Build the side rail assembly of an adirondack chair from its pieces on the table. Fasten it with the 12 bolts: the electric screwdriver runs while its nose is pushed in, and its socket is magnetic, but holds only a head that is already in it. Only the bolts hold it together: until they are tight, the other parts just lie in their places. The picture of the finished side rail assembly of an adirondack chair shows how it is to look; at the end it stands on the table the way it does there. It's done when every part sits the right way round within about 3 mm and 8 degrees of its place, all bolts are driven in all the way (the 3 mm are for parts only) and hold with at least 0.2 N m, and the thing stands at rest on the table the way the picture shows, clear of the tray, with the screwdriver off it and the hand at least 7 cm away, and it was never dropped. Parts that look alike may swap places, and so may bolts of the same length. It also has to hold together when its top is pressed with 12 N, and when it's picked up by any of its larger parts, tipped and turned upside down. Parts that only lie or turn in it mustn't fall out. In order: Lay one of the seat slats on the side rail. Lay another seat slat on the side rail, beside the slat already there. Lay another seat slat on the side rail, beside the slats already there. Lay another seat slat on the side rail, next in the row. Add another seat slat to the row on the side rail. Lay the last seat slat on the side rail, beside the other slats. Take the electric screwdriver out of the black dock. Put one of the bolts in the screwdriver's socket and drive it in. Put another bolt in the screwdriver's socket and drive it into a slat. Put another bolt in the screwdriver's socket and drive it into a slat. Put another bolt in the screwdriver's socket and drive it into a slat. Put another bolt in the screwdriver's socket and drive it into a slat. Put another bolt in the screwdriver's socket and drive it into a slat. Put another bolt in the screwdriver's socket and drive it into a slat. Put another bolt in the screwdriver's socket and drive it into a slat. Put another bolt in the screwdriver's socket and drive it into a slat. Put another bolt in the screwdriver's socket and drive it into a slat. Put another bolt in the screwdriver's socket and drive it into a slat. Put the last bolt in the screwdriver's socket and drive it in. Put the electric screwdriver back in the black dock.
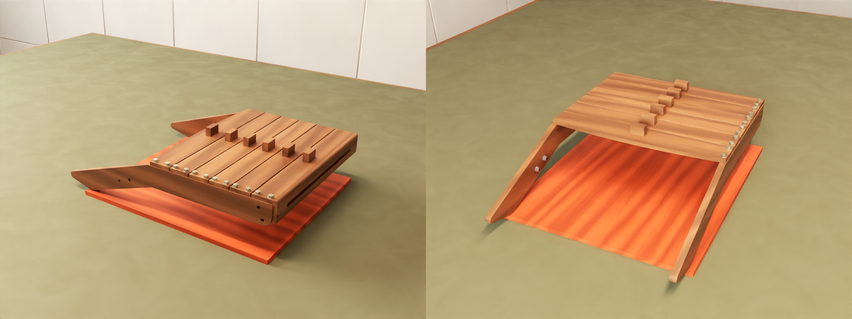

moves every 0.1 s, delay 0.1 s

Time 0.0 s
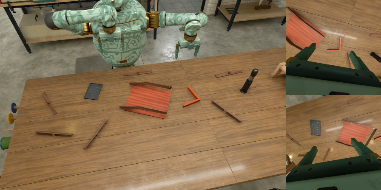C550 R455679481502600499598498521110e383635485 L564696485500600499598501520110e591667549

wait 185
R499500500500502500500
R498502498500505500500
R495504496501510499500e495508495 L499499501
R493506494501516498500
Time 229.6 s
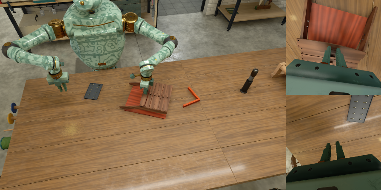C550 R378731448502600498598498519017e310677477 L505746459500600499526501597017e543693520

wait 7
L500500501
L500502501
L500504501
L501504501
L501504501
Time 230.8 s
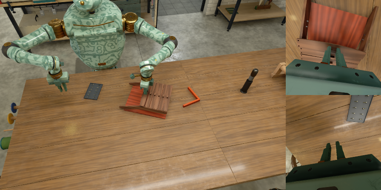C550 R378731448502600498598498519017e310677477 L505747459500600499526501597017e543694520

L501504501
L501504501
L500499500
hold
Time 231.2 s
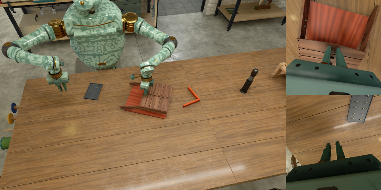C550 R378731449502600498598498519017e310677477 L505748459500600499525501597017e543694520

hold
L500500501
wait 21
L500500500500499500500
hold
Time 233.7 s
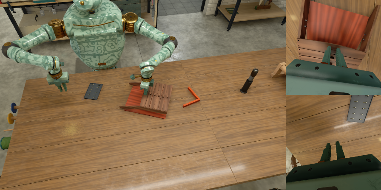C550 R378731448502600498598498519017e310677477 L506748459500600499526501597017e543694520

hold
hold
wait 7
L500500501500500500515
L500500501500500500511
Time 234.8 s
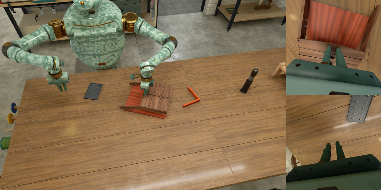C550 R378731448502600498598498519017e310677477 L506748459500600499525501597017e543694520

hold
hold
hold
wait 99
L500495500
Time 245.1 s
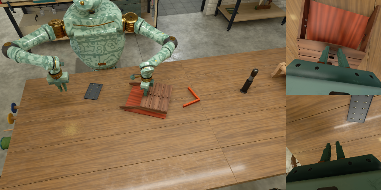C550 R378731448502600498598498519017e310677477 L506749459500600499525501597028e543694520

L500488501
L500479503
L499471507
L499470515
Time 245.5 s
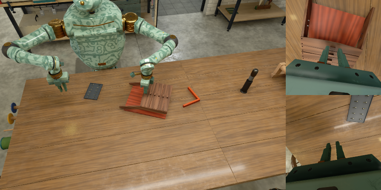C550 R378731448502600498598498519017e310677477 L506742460500600499525501597028e544692520

L499476528
L499483535
L499488535
L499491530
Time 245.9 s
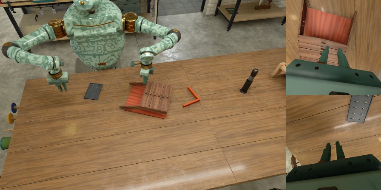C550 R378731449502600498598498519017e310677477 L505732472501600498525501597028e548685527

L500494522
L500497513
hold
hold
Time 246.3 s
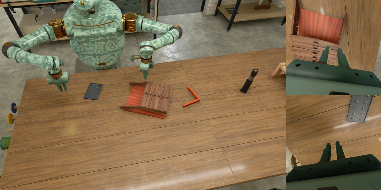C550 R378731449502600498598498519017e310677477 L505730480501600499525501597028e551683534

L500499501
L500499501
hold
B500502500
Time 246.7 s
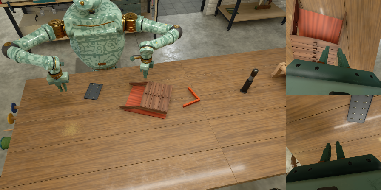C550 R378731448502600498598498519017e310677477 L505730480500600499525501597028e551683534

B500508500
B500516500
B499523500
B499529500
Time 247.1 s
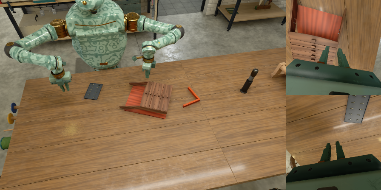C550 R382731449503600498598498519017e314677478 L510730481501600499525500597028e555683535

B499536500
B499542500
B499547501
B499551501
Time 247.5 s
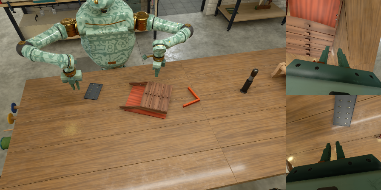C550 R399731453503600498598498519017e329677481 L526730485501600499525500597028e570683538

B499555500
B499558500
B499560500
B498561501
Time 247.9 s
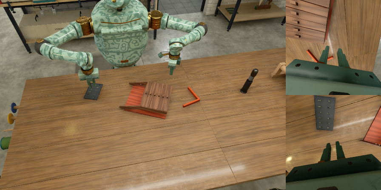C550 R424731457502600498598498519017e353677486 L551730489501600499525501597028e594683543

B498561501
B499560500
B499559500
B499556501
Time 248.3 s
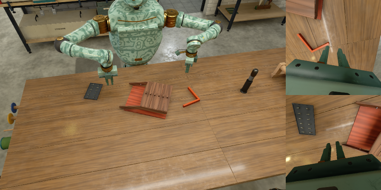C550 R447731462502600498598498519017e380677491 L574730494500600499524501597028e620683548

B499552500
B498548500
B499543501
B499538500
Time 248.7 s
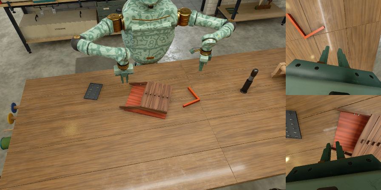C550 R473731467502600498598498519017e403677495 L600730500500600499524501597028e643683553

B499531500
B500524500
B500517500
B500510500
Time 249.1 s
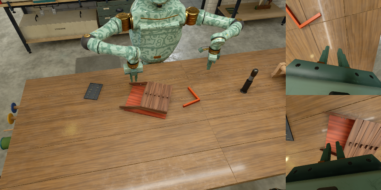C550 R485731470502600498598498519017e417677498 L612730502500600499524501597028e657683556

hold
hold
hold
hold
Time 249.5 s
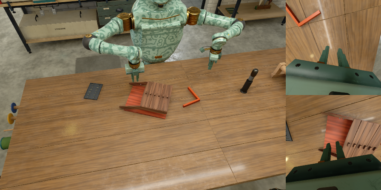C550 R486731470502600498598498519017e419677498 L614730502500600499524501597028e660683556

hold
hold
hold
hold
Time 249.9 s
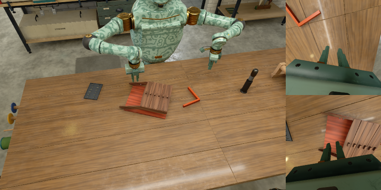C550 R487731470502600498598498519017e419677498 L614730502500600499524501597028e660683556

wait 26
L501499500
L506495499500498500500
L513491497500496500500
L523486495500494500500
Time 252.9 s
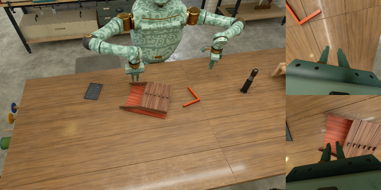C550 R487731470502600498598498519017e419677498 L616729502500600499522501598028e660682557

L532481492500491500500
L538478492500489500500
L541476492500489500500
L542476492500488500500
